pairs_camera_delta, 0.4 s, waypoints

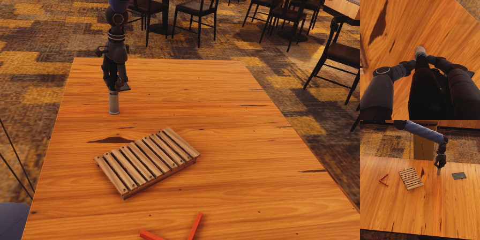R -254 -144 1136, -15 80 58, -62 -53 58, 15, tips 0 -19 175, 15 23 178, -15 13 175. Base. Camera 708, 10 -81 -58

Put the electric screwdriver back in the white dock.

position x=+0 y=+2 z=+1 rotation rx=+0.1 ry=+0.0 rz=+0.0 grip=+5 thumb thumb_x=+0 thumb_y=-3 thumb_z=+0 index index_x=+0 index_y=+3 index_z=+0 middle middle_x=+0 middle_y=+3 middle_z=+0 | base forward=+0 left=+0 turn_left=+0.0
